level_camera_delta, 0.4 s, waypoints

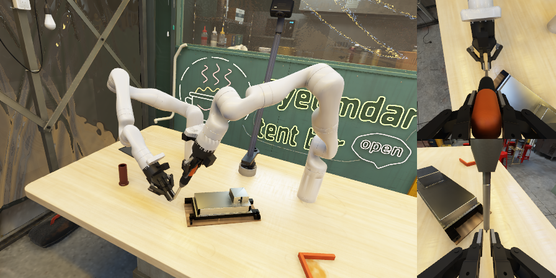R -108 635 805, 64 61 -47, -58 0 -81, 12. L -26 472 745, -34 91 24, 64 4 77, 35. Camera 1484, 3 42 91, 100 -8 0

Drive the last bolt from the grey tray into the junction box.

R499500501 L507486499500501500491
